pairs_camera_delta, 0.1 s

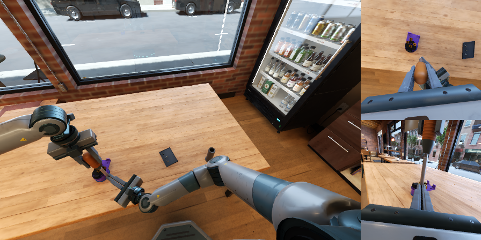R -360 292 681, -88 -25 41, 47 -64 61, 3. L -368 179 567, 0 69 73, 87 -36 34, 34. Base. Camera 778, 0 -69 -73

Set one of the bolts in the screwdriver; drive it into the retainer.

R: position x=+0 y=-2 z=-2 rotation rx=+0.4 ry=-0.5 rz=+0.5 grip=-3 | L: position x=+0 y=+3 z=+1 rotation rx=+0.2 ry=-0.1 rz=+0.1 grip=-10 | base forward=+0 left=+0 turn_left=+0.0
